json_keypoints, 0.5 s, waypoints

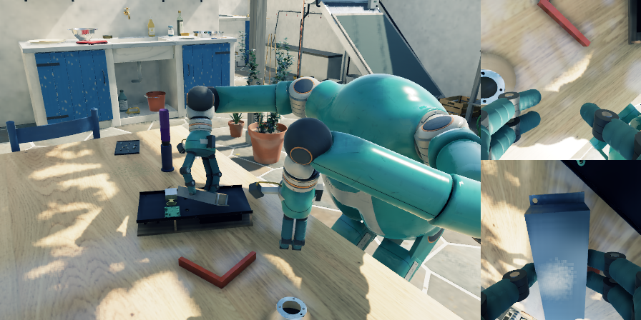R 534 -93 144, 26 48 -84, -87 -26 -42, 38, tips 0 -27 145, 12 28 146, -12 28 146. L 480 194 175, -19 -34 -92, -53 -76 39, 37, tips 0 27 145, 12 -27 147, -12 -27 147. Base. Camera 891 683 590, -48 -78 -39, -86 52 1
{"right": {"points": [503.1, -150.9, 244.2, 559.2, -85.3, 155.8, 508.3, -100.6, 131.5], "thumb": [0.0, -27.5, 145.2], "index": [11.5, 28.0, 146.3], "middle": [-11.5, 28.2, 146.4]}, "left": {"points": [503.0, 235.1, 285.0, 465.1, 172.4, 185.8, 495.0, 215.3, 163.5], "thumb": [0.0, 27.2, 145.4], "index": [11.5, -26.7, 146.9], "middle": [-11.5, -27.0, 146.6]}, "base": [0.0, 0.0, 0.000]}

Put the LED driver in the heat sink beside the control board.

{"right": {"points": [566.9, -235.5, 223.3, 604.7, -201.7, 112.4, 561.9, -196.1, 108.0], "thumb": [0.0, 0.1, 134.4], "index": [11.5, 5.3, 139.4], "middle": [-11.5, 5.4, 139.4]}, "left": {"points": [461.3, 322.0, 256.7, 445.6, 292.3, 138.0, 472.4, 342.8, 135.6], "thumb": [0.0, 26.6, 145.4], "index": [11.5, -27.1, 146.9], "middle": [-11.5, -27.3, 146.5]}}
